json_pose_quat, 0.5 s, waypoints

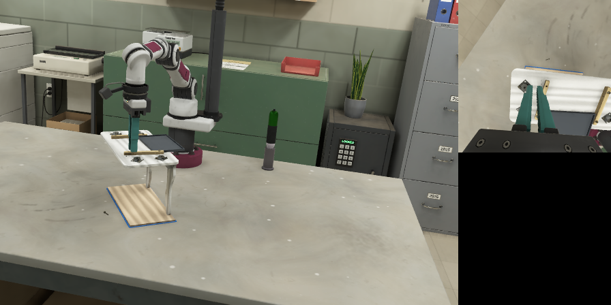R 540 9 224, 0 -1 -100, -79 -61 1, 8. Camera 1778 473 669, -94 -15 -32, -19 98 9
{"arm": {"position": [0.540, 0.009, 0.224], "rotation": [0.005, 0.898, -0.440, 0.000], "gripper": 0.008}}

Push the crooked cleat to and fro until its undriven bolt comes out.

{"arm": {"position": [0.541, 0.012, 0.225], "rotation": [0.005, 0.897, -0.442, 0.000], "gripper": 0.080}}
